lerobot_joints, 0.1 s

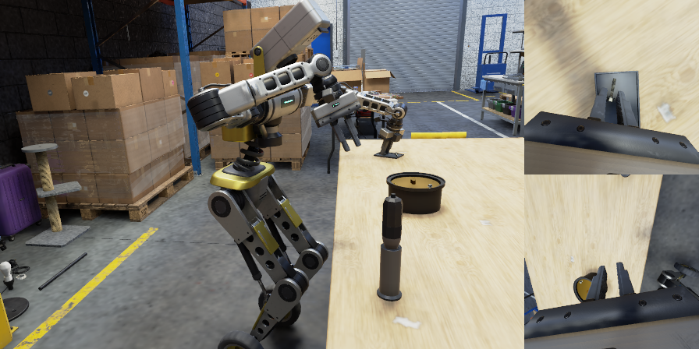R joints 116 76 -94 126 -91 88 -71, 408 -300 248, 43 0 -91, -78 -50 -37, 19. L joints 74 77 -91 75 -100 90 -33, 344 577 20, -30 18 -94, 53 85 0, 18. Torso joints 329. Base. Camera 649 -1258 467, -44 85 -28, 89 45 -6
{"right_j1.pos": 116.5, "right_j2.pos": 76.1, "right_j3.pos": -93.8, "right_j4.pos": 125.6, "right_j5.pos": -91.1, "right_j6.pos": 87.8, "right_j7.pos": -70.8, "right_grip.pos": 17, "left_j1.pos": 74.3, "left_j2.pos": 77.3, "left_j3.pos": -91.2, "left_j4.pos": 75.2, "left_j5.pos": -100.3, "left_j6.pos": 90.5, "left_j7.pos": -32.6, "left_grip.pos": 16, "t1.pos": 328.6, "forward.pos": 0.0, "left.pos": 0.0, "turn_left.pos": 0.0}

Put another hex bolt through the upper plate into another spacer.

{"right_j1.pos": 116.4, "right_j2.pos": 76.1, "right_j3.pos": -93.8, "right_j4.pos": 125.6, "right_j5.pos": -91.1, "right_j6.pos": 87.8, "right_j7.pos": -70.8, "right_grip.pos": 17, "left_j1.pos": 74.3, "left_j2.pos": 77.3, "left_j3.pos": -91.2, "left_j4.pos": 75.2, "left_j5.pos": -100.3, "left_j6.pos": 90.5, "left_j7.pos": -32.6, "left_grip.pos": 14, "t1.pos": 328.7, "forward.pos": 0.0, "left.pos": -0.1, "turn_left.pos": 0.0}
